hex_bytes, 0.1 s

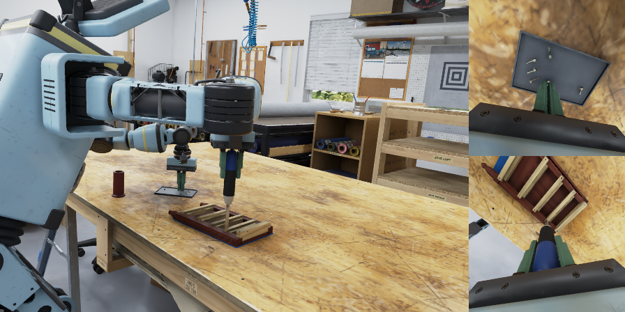R 5 254 1054, 0 100 -1, 98 0 22, 32. L -183 432 1505, 0 100 1, -100 0 4, 2. Base. Camera 447, 1 19 98, 100 -6 0

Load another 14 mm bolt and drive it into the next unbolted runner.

803800805800800800FFD800800800800800800F7C800800800
